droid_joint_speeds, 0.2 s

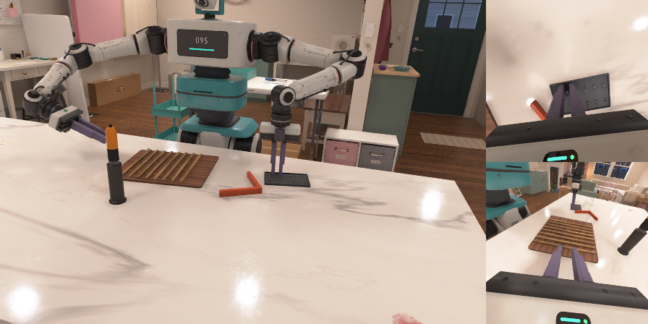R joints 71 55 -96 64 -26 83 -113, 450 -230 97, -22 87 -44, 97 24 0, 25. L joints 55 81 -79 125 -110 73 -122, 329 351 15, 3 1 -100, -19 98 0, 13. Torso joints 335. Base. Camera 1454 561 495, -89 -26 -37, -30 95 4

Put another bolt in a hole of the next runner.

[0.00, 0.00, 0.00, 0.00, 0.00, 0.00, 0.00, 0.81, 0.00, 0.00, 0.00, 0.00, 0.00, 0.01, 0.00, 1.00, 0.000, 0.000, 0.000, 0.00]
